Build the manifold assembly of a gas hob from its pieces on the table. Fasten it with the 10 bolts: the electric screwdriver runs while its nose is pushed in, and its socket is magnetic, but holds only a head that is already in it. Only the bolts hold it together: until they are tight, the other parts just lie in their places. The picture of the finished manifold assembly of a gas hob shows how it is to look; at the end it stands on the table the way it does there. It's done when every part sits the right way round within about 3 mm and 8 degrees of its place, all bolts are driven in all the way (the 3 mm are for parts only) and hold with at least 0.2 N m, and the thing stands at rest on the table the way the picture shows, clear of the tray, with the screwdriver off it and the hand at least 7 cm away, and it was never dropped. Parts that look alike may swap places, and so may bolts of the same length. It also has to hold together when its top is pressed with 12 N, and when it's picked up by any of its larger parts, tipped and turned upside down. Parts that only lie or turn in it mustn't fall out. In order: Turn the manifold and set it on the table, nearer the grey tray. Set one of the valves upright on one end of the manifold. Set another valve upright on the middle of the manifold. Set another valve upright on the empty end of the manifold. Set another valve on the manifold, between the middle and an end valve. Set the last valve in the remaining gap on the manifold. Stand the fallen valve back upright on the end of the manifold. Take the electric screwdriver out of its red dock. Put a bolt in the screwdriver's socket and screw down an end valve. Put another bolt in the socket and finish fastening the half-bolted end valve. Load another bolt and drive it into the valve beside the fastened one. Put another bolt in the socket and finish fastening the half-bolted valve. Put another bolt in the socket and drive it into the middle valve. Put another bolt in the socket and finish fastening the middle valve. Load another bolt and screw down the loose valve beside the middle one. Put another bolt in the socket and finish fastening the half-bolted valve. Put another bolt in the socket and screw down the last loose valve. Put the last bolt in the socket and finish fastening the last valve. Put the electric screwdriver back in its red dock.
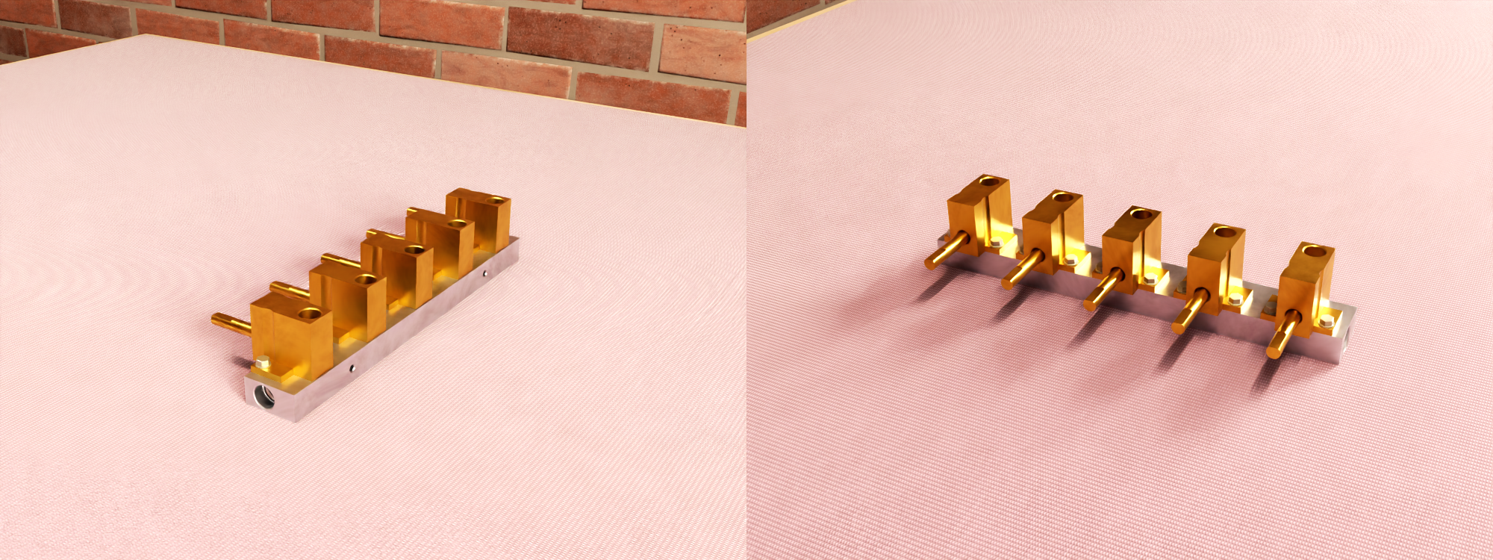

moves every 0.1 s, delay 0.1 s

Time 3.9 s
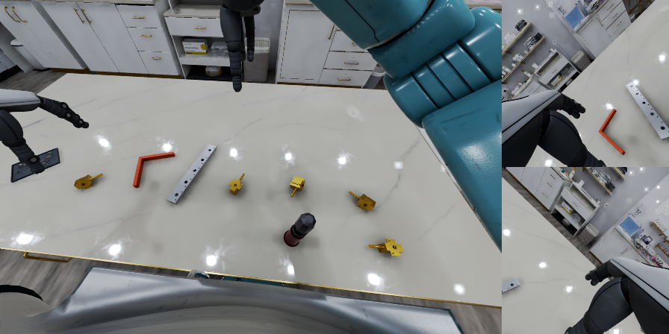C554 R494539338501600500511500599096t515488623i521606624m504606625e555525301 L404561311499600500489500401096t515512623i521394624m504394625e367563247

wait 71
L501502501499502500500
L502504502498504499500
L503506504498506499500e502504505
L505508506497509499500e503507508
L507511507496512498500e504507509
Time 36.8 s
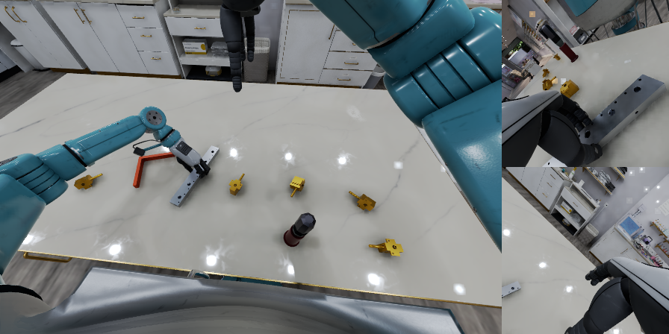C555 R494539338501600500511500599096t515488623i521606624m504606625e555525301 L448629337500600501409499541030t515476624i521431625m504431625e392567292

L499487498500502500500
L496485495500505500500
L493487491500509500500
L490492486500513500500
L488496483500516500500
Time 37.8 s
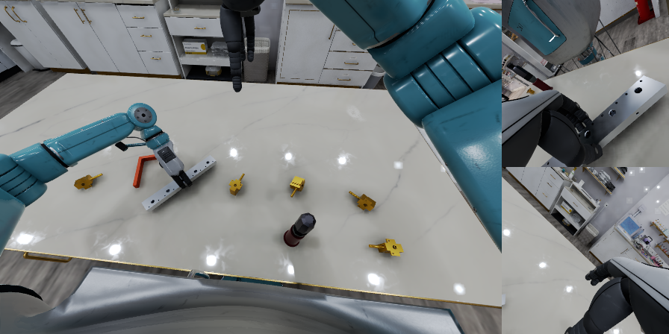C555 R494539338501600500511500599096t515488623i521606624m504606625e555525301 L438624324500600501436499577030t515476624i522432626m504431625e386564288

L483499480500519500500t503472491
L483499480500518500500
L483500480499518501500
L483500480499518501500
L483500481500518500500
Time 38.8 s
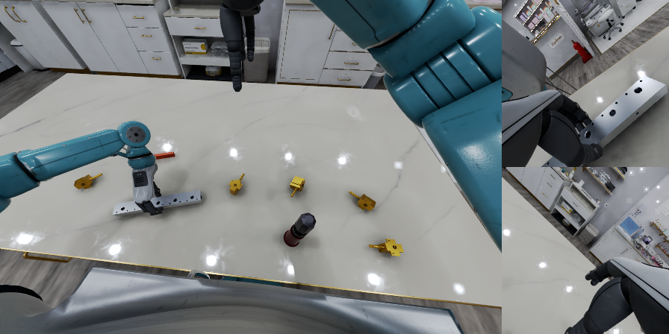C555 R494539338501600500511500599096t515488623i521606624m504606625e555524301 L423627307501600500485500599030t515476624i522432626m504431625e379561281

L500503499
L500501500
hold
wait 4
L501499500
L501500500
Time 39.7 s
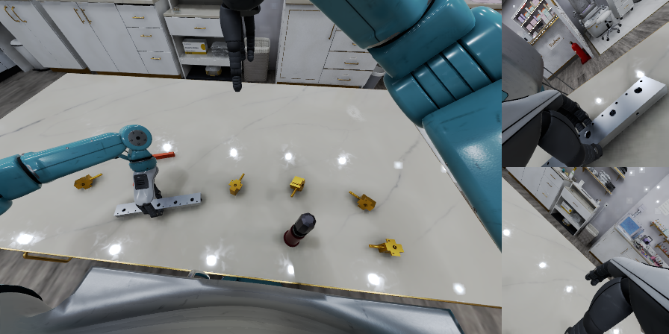C555 R494539338501600500511500599096t515488623i521606624m504606625e555524301 L423628306501600501485499599030t515476624i522432626m504431625e379561281

L501502499
L500504499
L500504499500500501500
L500504499
L500499500500500500500
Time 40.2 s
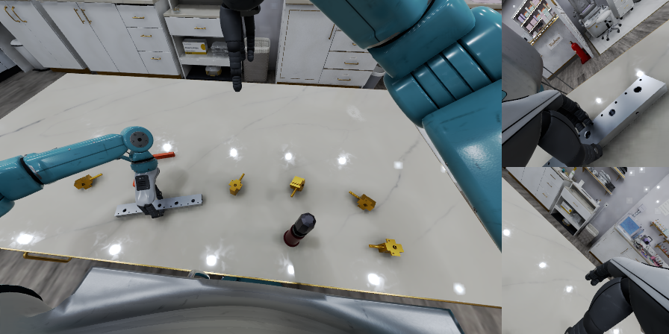C554 R494539338501600500511500599096t515488623i521606624m504606625e555524301 L423630306500600501485499599030t515476624i522432626m504431625e380562281

Lm500509497
hold
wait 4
L500500499t502483495i499512496m500506498
Lt500497500i500502500m500501500
Lt500501500i500499500m500499500
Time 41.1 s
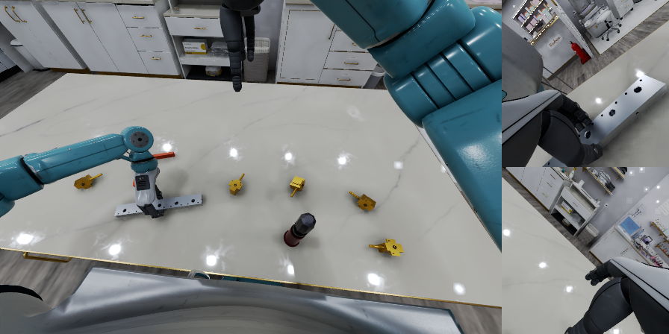C555 R494539338501600500511500599096t515488623i521606624m504606625e555524301 L423629306500600501485499599031t515477624i522432626m504431625e380562281

L500500500t500501500i500498500m500498500
Lt500501500i500498500m500497500
Lt500501500i500497500m500497500
Lt500506500i500492500m500493500
Lt500510500i500488500m500489500
Lt500508500m500492500
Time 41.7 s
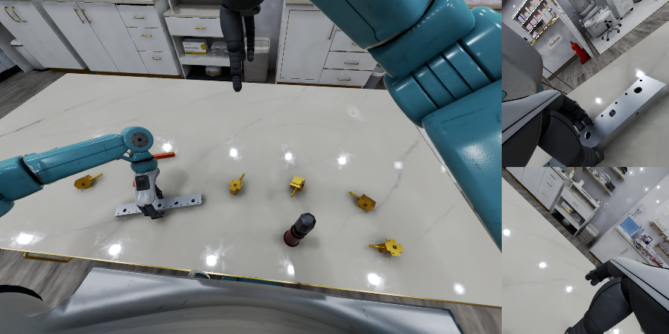C554 R494539338501600500511500599096t515488623i521606624m504606625e555524301 L423629306500600501485499599047t515485625i522422626m504422625e380562281

hold
hold
Li499500500
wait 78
R500501500t500502501i500498501m500497500
R500505500499498501500t500508501i500492501m500492500 L500497500
R501511499498495503500t500511501i500489501m500488500e512506501 L500492500
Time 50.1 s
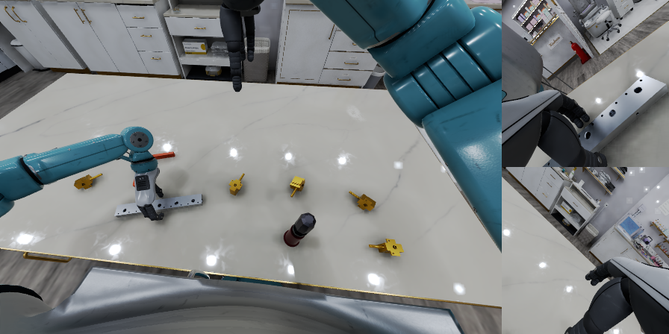C554 R494539338501600500510500599096t515489624i521604625m504604625e555525302 L423629306500600501485499599056t515489625i521418626m504418625e380562281

R502523498497490506500t500512500i500487500m500488500e525510501 L500484502500499500500
R502535496496486509500t500512500i500489500m500488500e535516500 L501477503500497500500t500502500i500498500m500497500
R501546496494482511500t500512500i500489500m500488500e541524498 L501473503499492500500
R501552496493479513500t500513500i500488500m500488500 L500472504499486500500
R499556497492478514500t500505500i500498500m500499500e534547493 L500475507500480500500
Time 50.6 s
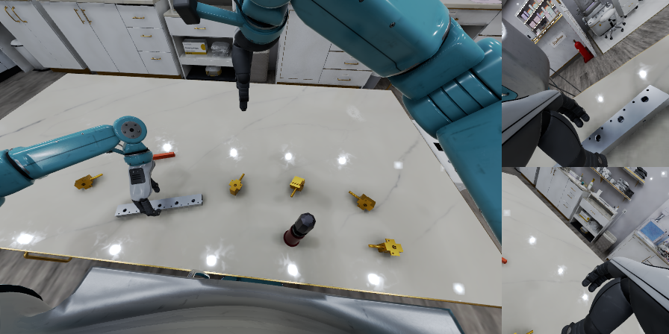C554 R494556336488599491486507599061t515508624i521585626m504585625e572536301 L423619307500600500477500597060t515490625i521416626m504416625e377557280

R498556497492478514500t501518498i500490499m500495499 L500479509500475500500
R497554499492478514500t502532493i499481497m500490498 L499481509500472500500
R496553500493478514500t504541486i499472493m500484496 L498481509500471500500
R497554499493478514500t499489502i500505501m500499501 L499480510499470500500
R498556498493478514500 L499480511499470500500
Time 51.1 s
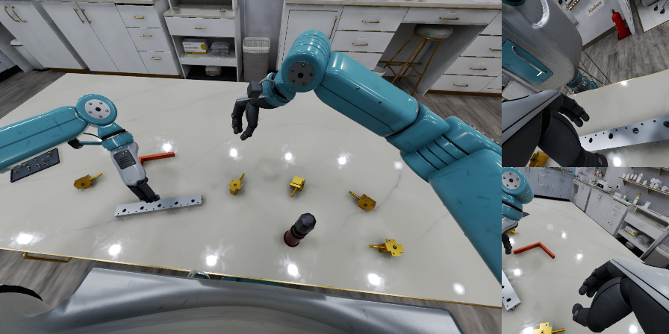C554 R492584334472591469446511583004t518546616i520559621m504570623e581561294 L423607312499600501435499576060t515491624i521416626m504415625e372551274

R498555498493478514500 L498481511500471499500
R497553499493479513500 L498481510500471499500
R498548499494480512500 L499481511500471500500
R499541499496483510500 L500481511500471500500
R500529499497488507500 L500481511501471500500
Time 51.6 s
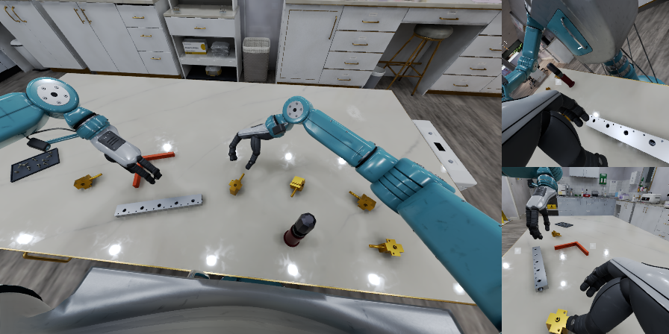C555 R491611332467578446417504556045t515517625i521577626m504577625e570575290 L423597317499600500405499531060t515491624i521416626m504415625e367545266

R500518498498493504500 L499481510500471500500
R500509499500496502500 L499481511500471500500
R500503500 L500481512500471499500
L500481512501471499500
L499481511500471500500
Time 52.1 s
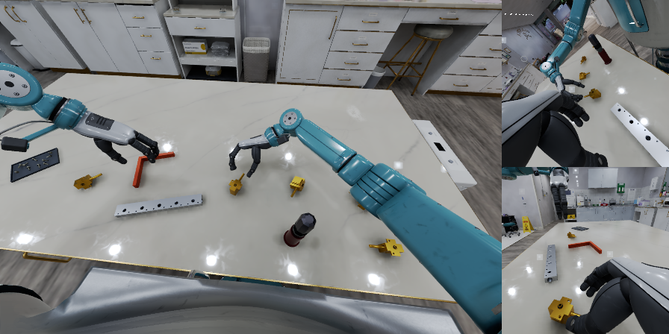C555 R491617331468574441412499547046t515517625i521577626m504577625e566576290 L423587324500600500402500478060t515491624i521416626m504415625e364538259

L499481510500471500500
L500480510500470500500
L501480509500470500500
L501480509500471500500
L501480510500471499500
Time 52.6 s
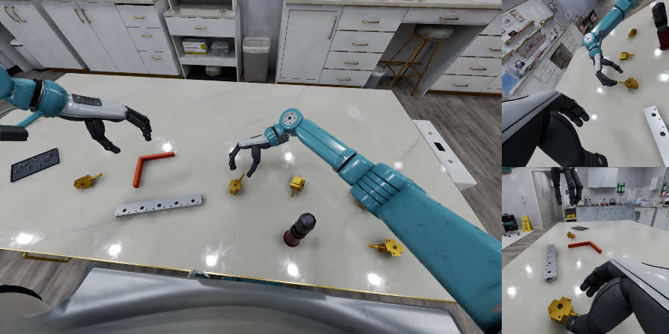C554 R491617331468575441412499547046t515517625i521577626m504577625e566576290 L423576329499600500427499431060t515491624i521416626m504415625e364535255

L501480511500471499500
L501482510500473500500
L500485508500477500500
L500489506500484500500
L500493504500490500500e502499507
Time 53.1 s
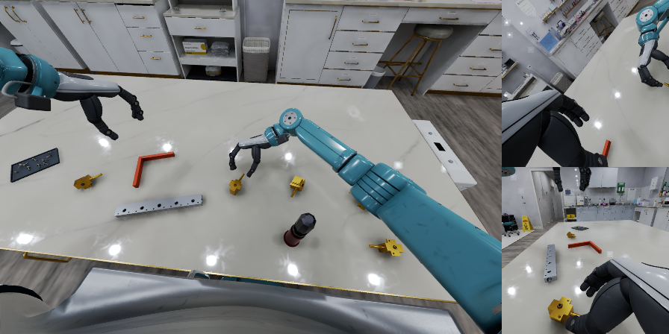C555 R491617331468575441412499547046t515517625i521577626m504577625e566576290 L423567334500600500466500406060t515491624i521416626m504415625e365537261

Re501498500 L501497502500495500500
hold
hold
hold
hold
